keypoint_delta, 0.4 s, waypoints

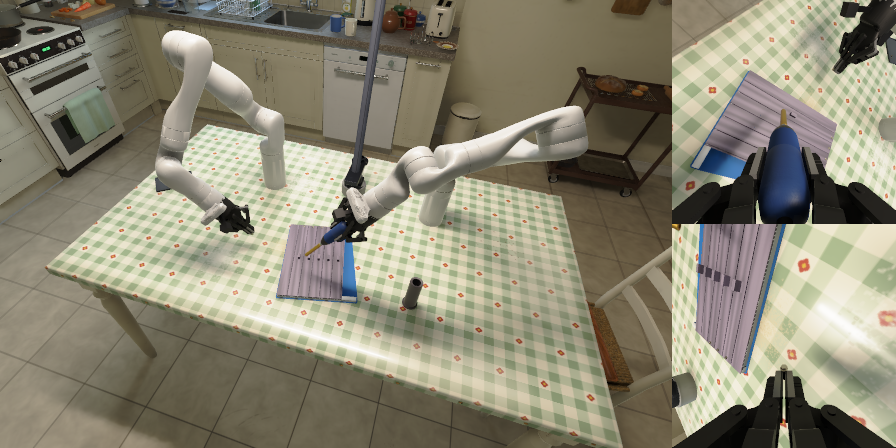R -266 857 816, 59 81 6, -77 58 -26, 2. L 37 706 674, -55 82 16, -33 -40 85, 33. Camera 1705, 3 71 70, 100 -4 0

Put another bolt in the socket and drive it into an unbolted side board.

R554508452508490506526481492 L500499500511513472490488527
